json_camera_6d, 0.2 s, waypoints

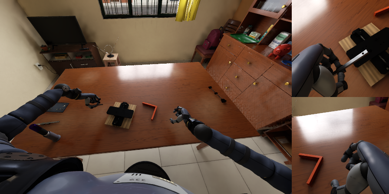R 171 117 628, -58 24 78, 42 -74 53, 29, tips 16 13 115, 17 70 108, 7 44 74, -10 40 66, -22 39 59. L -354 69 701, 29 84 45, -39 53 -75, 4, tips 18 -34 106, 18 -60 107, 6 -45 63, -10 -43 56, -22 -42 51. Base. Head 9 50. Camera 698, 0 -64 -77
{"right": {"position": [0.171, 0.117, 0.628], "rotation": [-0.704, -0.632, -0.323, 0.416, -0.736, 0.534], "gripper": 0.029, "thumb": [0.016, 0.013, 0.115], "index": [0.017, 0.070, 0.108], "middle": [0.007, 0.044, 0.074], "ring": [-0.010, 0.040, 0.066], "little": [-0.022, 0.039, 0.059]}, "left": {"position": [-0.354, 0.069, 0.701], "rotation": [0.874, -0.045, -0.483, -0.388, 0.534, -0.751], "gripper": 0.004, "thumb": [0.018, -0.034, 0.106], "index": [0.018, -0.060, 0.107], "middle": [0.006, -0.045, 0.063], "ring": [-0.010, -0.043, 0.056], "little": [-0.022, -0.042, 0.051]}, "base": [0.000, 0.000, 0.000], "head": [0.163, 0.873]}

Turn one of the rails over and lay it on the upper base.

{"right": {"position": [0.054, 0.111, 0.643], "rotation": [-0.120, -0.912, -0.393, 0.536, -0.392, 0.747], "gripper": 0.005, "thumb": [0.017, 0.033, 0.103], "index": [0.020, 0.054, 0.102], "middle": [0.007, 0.044, 0.071], "ring": [-0.010, 0.040, 0.063], "little": [-0.021, 0.039, 0.056]}, "left": {"position": [-0.221, 0.071, 0.684], "rotation": [0.722, -0.441, -0.534, -0.386, 0.383, -0.839], "gripper": 0.000, "thumb": [0.018, -0.045, 0.101], "index": [0.021, -0.048, 0.100], "middle": [0.006, -0.045, 0.063], "ring": [-0.010, -0.042, 0.056], "little": [-0.021, -0.042, 0.051]}, "base": [0.000, 0.000, 0.000], "head": [0.161, 0.873]}
